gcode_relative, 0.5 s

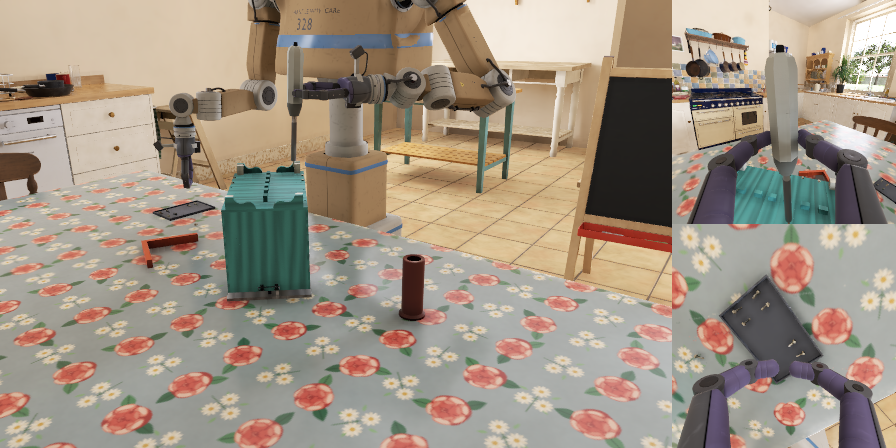R 350 -307 63, 6 3 -100, -68 -73 -7, 10, tips 0 -13 130, 0 13 130. L 444 232 375, 83 -55 2, -55 -83 8, 23, tips 0 21 145, 0 -19 146. Base. Camera 1268 1015 494, -72 -61 -33, -64 77 -1

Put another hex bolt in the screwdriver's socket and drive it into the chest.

T1 G91 G1 X-1.4 Y-8.4 Z-44.7 A-1.3 B2.7 C-7.0 S9.7
T2 G91 G1 X-4.4 Y7.0 Z-21.6 A4.3 B0.1 C-1.8 S8.4
